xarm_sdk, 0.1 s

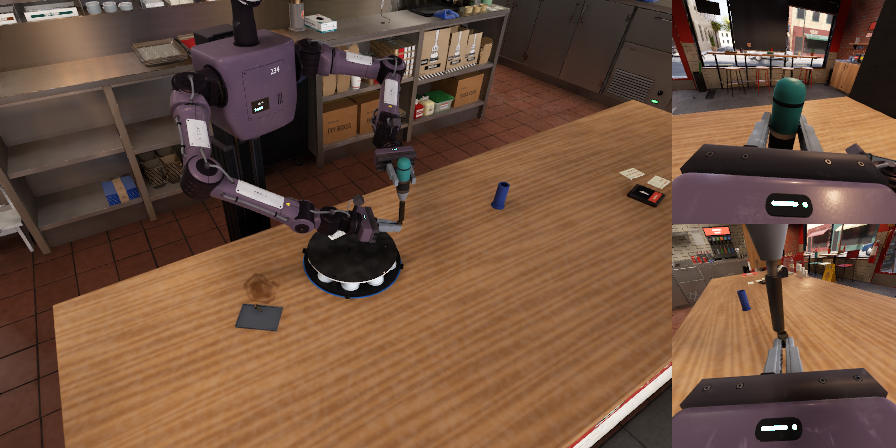R 648 50 128, 57 79 -23, 81 -58 -1, 5. L 657 49 299, 81 -58 -10, -58 -81 -3, 37. Base. Camera 1197 -748 928, -55 54 -64, 70 71 0
right.set_servo_cartesian([648.5, 50.2, 128.5, -178.7, -76.6, 53.2])
right.set_gripper_position(38)
left.set_servo_cartesian([656.5, 48.8, 299.1, -165.0, -84.2, -50.4])
left.set_gripper_position(284)
base.move(0.0, 0.0, 0.0)

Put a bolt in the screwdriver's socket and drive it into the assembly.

right.set_servo_cartesian([639.1, 39.6, 120.6, -178.7, -76.8, 53.4])
right.set_gripper_position(0)
left.set_servo_cartesian([654.7, 45.7, 298.4, -183.6, -84.7, -32.2])
left.set_gripper_position(8)
